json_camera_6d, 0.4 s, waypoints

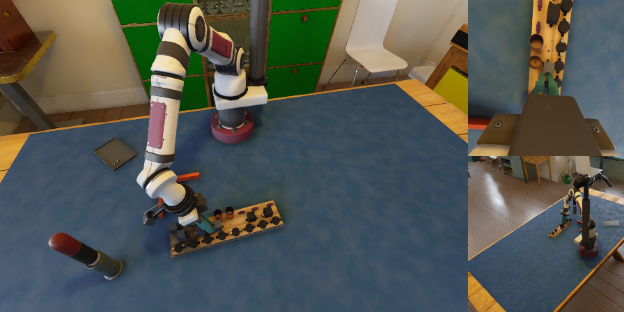R -68 192 592, 32 61 73, 27 68 -68, 6. Camera 614, -3 -64 -77
{"arm": {"position": [-0.068, 0.192, 0.592], "rotation": [0.909, -0.414, -0.058, 0.266, 0.680, -0.684], "gripper": 0.006}}

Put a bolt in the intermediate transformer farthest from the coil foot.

{"arm": {"position": [-0.070, 0.185, 0.585], "rotation": [0.909, -0.413, -0.057, 0.266, 0.680, -0.684], "gripper": 0.021}}
